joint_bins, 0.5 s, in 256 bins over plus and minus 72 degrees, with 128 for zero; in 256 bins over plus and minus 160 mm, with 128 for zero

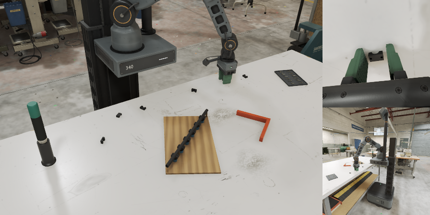R joints -55 54 98 0 27 -21, 323 380 13, 0 0 -100, -97 24 0, 35. Torso joints 525. Base. Camera 1289 -524 732, -72 41 -57, 50 87 -1

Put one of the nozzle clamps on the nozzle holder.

128 128 128 128 128 128 0 128 128 128 128
